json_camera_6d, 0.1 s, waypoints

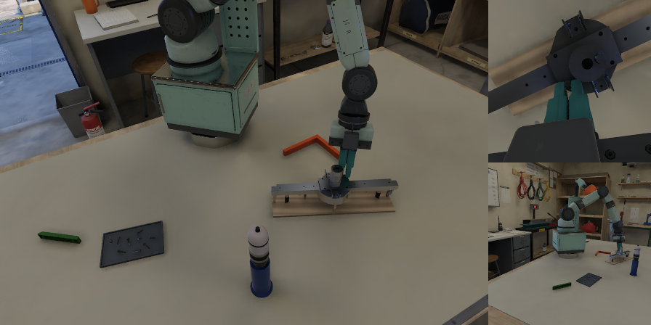R 252 20 818, 0 89 46, -96 -12 23, 6. Camera 670, -7 -73 -68
{"arm": {"position": [0.252, 0.020, 0.818], "rotation": [-0.264, 0.440, -0.858, -0.964, -0.122, 0.234], "gripper": 0.006}}

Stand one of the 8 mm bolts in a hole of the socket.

{"arm": {"position": [0.252, 0.020, 0.818], "rotation": [-0.264, 0.438, -0.859, -0.964, -0.123, 0.234], "gripper": 0.020}}
